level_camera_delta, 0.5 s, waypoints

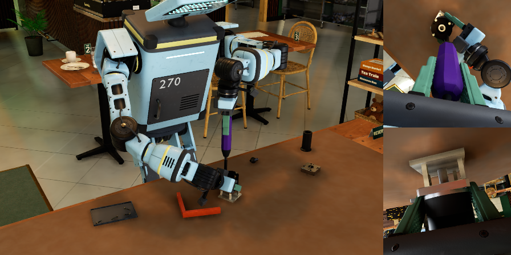R 134 823 1341, 47 57 67, -82 0 57, 60. L 115 592 1326, -1 100 0, -24 0 -97, 32. Camera 870, 0 40 91, 100 1 0

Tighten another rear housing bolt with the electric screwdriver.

R500502500500500500494 L497504501500500500494
